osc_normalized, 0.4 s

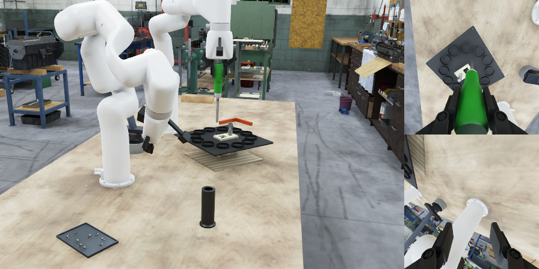R 246 -461 214, -30 53 -79, -19 -85 -50, 58. L 379 -69 381, 0 0 -100, -98 -17 0, 34. Camera 630 -1581 596, -19 94 -29, 98 21 2

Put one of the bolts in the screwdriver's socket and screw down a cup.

[-0.248, -0.516, -0.155, -0.255, -0.378, 0.378, -0.41, 0.000, 0.000, 0.000, 0.000, 0.000, 0.000, 1.00]
